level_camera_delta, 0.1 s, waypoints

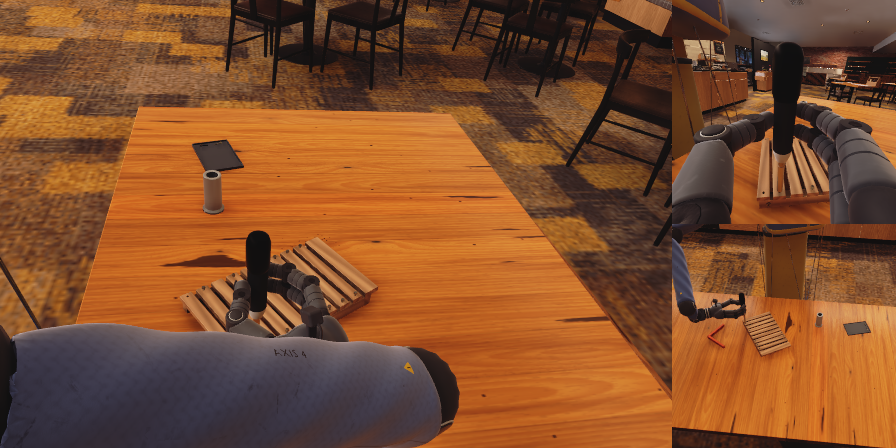R -56 529 566, -55 -1 84, 84 0 55, 23, tips 0 -23 176, 15 22 178, -15 23 178. Base. Camera 708, 6 58 81, 100 -10 0

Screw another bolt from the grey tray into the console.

R500505500500499499485t500522491i500482494m500483493 B500500499
